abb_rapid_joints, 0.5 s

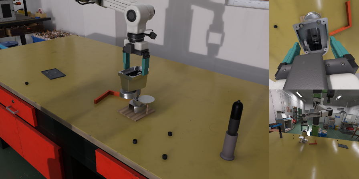R joints -40 74 111 118 -66 -80 98, 634 -120 964, 0 0 -100, 2 100 0, 94. Torso joints 572. Base. Camera -126 -796 1346, 67 60 -43, 67 -74 2
MoveAbsJ [-40.2,74.5,110.6,118.0,-66.2,-79.9,98.3], vmax, fine, tool0;
g_MoveTo 93.9;
Set_torso [572.0];
Set_base [0.0,0.0,0.0];

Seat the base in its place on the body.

MoveAbsJ [-40.3,73.7,111.7,117.0,-65.1,-79.0,98.7], vmax, fine, tool0;
